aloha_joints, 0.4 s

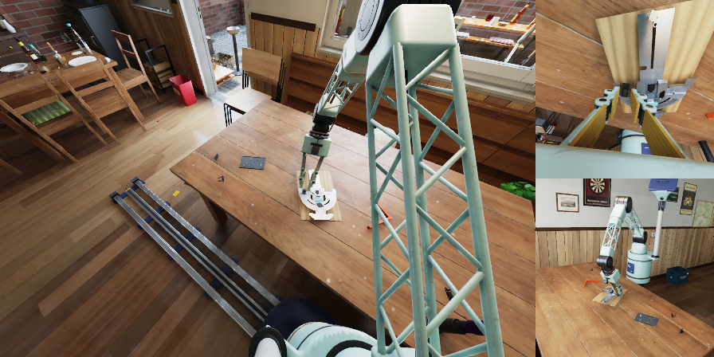R joints -31 57 92 8 61 8, 589 387 827, -49 -16 -86, 30 -96 0, 28. Torso joints 155. Base. Head 34 53. Camera 41 252 1576, 50 34 -80, 56 -83 0
[-0.545, 0.997, 1.611, 0.140, 1.069, 0.144, 0.16, 0.155, 0.000, 0.000, 0.000, 0.599, 0.928]

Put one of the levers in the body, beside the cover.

[-0.546, 1.010, 1.626, 0.142, 1.040, 0.140, 0.09, 0.155, 0.000, 0.000, 0.000, 0.599, 0.928]
